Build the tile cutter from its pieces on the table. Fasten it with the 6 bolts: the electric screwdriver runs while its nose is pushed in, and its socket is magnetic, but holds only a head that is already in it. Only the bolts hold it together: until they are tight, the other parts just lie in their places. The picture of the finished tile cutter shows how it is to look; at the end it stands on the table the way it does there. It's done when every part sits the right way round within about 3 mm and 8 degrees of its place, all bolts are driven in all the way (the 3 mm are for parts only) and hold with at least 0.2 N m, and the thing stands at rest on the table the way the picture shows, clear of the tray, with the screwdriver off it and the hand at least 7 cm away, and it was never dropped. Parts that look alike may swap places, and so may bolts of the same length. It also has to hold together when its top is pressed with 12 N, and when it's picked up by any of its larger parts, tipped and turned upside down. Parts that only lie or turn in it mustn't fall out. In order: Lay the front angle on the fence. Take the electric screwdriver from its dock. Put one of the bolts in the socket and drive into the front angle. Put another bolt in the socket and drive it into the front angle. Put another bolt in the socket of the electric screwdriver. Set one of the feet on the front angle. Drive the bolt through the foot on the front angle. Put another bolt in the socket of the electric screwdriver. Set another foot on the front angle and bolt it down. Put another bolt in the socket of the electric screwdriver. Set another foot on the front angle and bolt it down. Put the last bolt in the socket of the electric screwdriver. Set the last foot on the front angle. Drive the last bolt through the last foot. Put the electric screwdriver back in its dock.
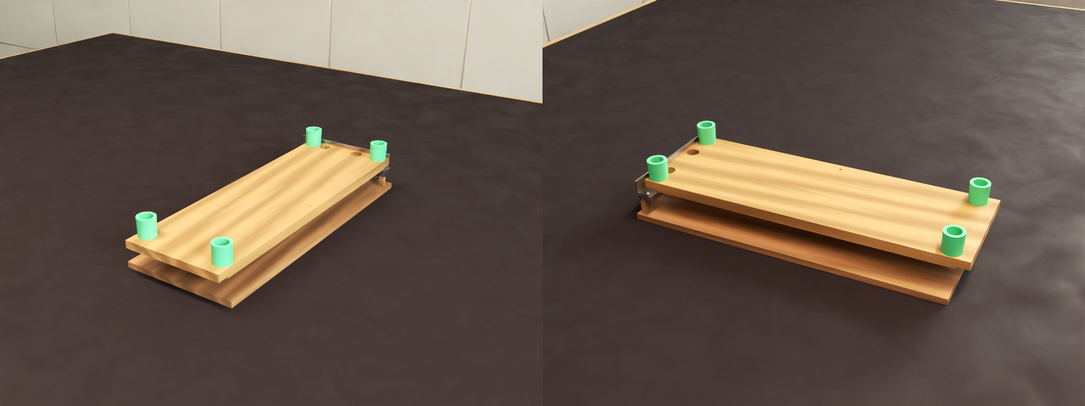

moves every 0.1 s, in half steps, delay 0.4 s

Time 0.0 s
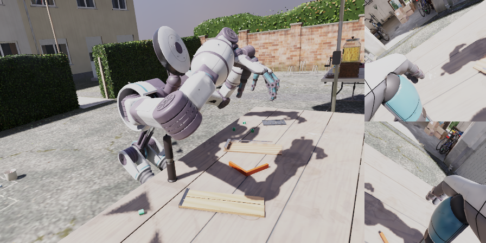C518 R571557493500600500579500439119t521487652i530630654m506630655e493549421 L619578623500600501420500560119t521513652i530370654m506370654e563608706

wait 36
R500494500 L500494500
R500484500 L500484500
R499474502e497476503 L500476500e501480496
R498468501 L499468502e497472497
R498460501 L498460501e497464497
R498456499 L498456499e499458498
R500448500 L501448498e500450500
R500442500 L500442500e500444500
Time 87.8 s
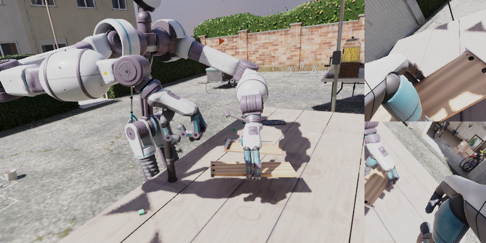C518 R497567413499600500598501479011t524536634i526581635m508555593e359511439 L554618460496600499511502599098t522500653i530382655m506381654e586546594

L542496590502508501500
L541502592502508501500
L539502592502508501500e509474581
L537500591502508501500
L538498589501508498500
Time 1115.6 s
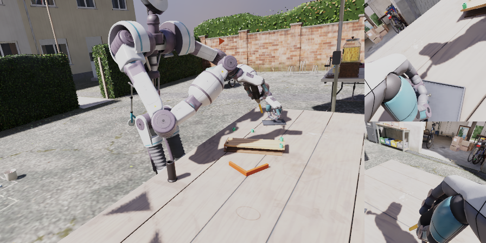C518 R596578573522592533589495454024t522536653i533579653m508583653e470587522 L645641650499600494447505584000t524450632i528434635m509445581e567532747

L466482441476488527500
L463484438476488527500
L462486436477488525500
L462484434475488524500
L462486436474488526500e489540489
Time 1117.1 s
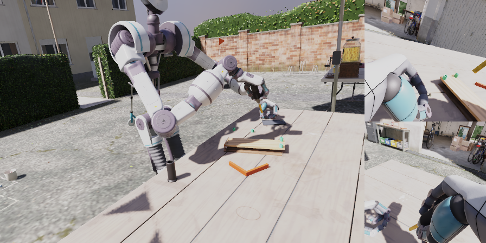C518 R595578573522592533589495454024t522536653i533579653m508583653e470587522 L617622602455561435420505560000t524450632i528434635m509445581e559553741

R506516508 L485492471489494511500
R503512503 L492498485
L495500495498498501500
hold
hold
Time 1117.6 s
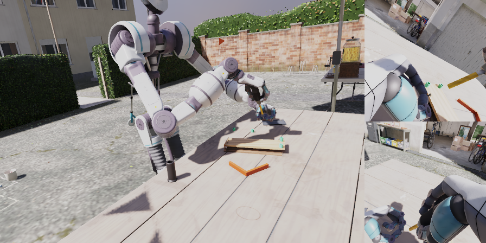C518 R597581575522592533589496455024t522536653i533579653m508583653e470588523 L609618588452540422414499552000t524450632i528434634m509445581e553566735

hold
hold
hold
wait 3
Li500501500
hold
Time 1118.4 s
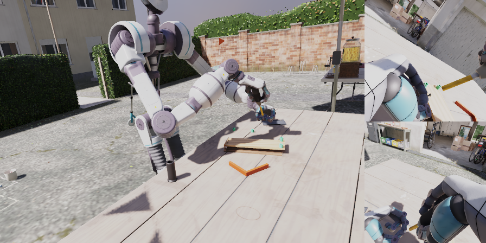C518 R597582575522592533589495455024t522536653i533579653m508583653e469588523 L608618586453538420414498550000t524450632i528434634m509445581e551568734

hold
hold
hold
hold
hold
hold
hold
hold
hold
hold
Rt501525492
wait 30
Li500502499
Lm500500501
hold
Lm500500502
hold
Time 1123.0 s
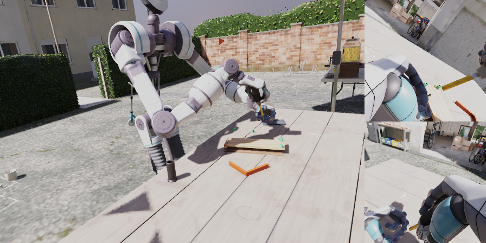C518 R597582575522592533589495455024t522536653i533579653m508583653e469588523 L608618586453538420414498550000t524450632i528434635m509445581e551568734

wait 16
Lt501497499
hold
hold
hold
hold
hold
hold
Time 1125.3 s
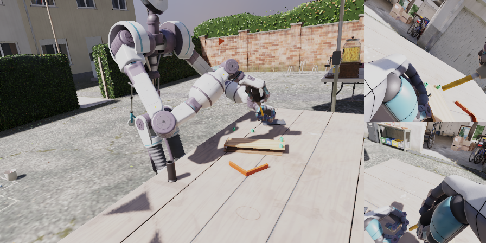C518 R597582575522592533589495455024t522536653i533579653m508583653e469588523 L608618586453538420414498550000t525450633i528434635m509445583e551568734

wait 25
R500502508498500501500
R502508517496502501500
R502512521494502500500
R503512519494502500500
R504510516
R504510509496500499500
R501506502 L500498500
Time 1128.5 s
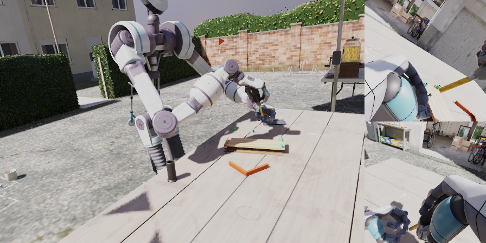C518 R597584577521593531589495454024t522536653i533579653m508583653e470589524 L608618586453538420414498550000t525450633i528434635m509445583e551568734

R500502500
hold
hold
hold
hold
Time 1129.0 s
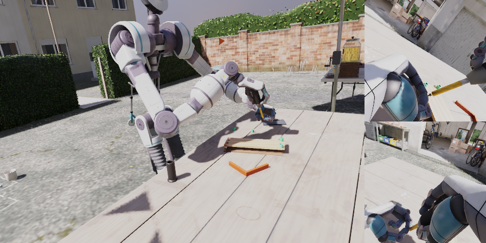C518 R598586580522593528588493454024t522536653i533579653m508583653e471590527 L608618586453538420414498550000t525450633i528434635m509445583e551568734

hold
Lt500497498
hold
hold
hold
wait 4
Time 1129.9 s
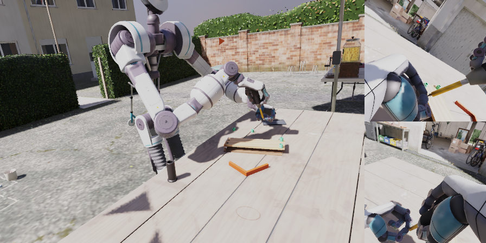C518 R598587580522593528588493454024t522536653i533579653m508583653e471590527 L608618586453538420414498550000t524450633i528434635m509445583e551568734

hold
R499496502
hold
R499496502
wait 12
Li500502500
hold
hold
R500498500
hold
R500500500
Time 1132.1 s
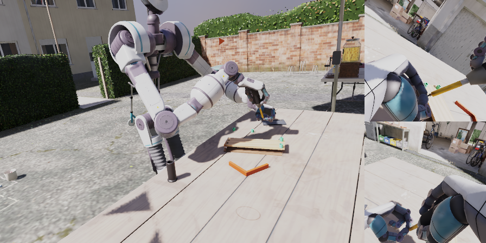C518 R598586580522593528588493454024t522536653i533579653m508583653e471590527 L608618586453538420414498550000t524450633i528434635m509445583e551568734

R502502501
hold
R500500500
R500500500500498500500
R498500499495486496500
R498498499489472493500
R498498499488466491500
